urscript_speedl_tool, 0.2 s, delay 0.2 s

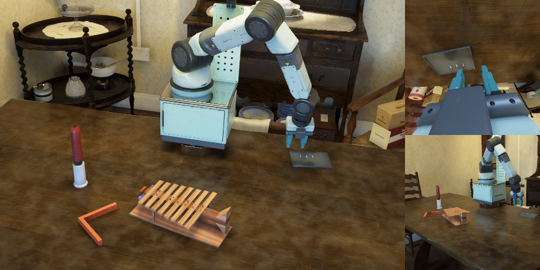R 380 981 1600, 2 95 31, -100 1 2, 42. Camera 1072, 2 51 86, 100 -4 0

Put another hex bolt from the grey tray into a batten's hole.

speedl(in_tool([-0.084, -0.142, 0.100, -0.03, 0.59, -0.05]), a=5)
rq_move(141)
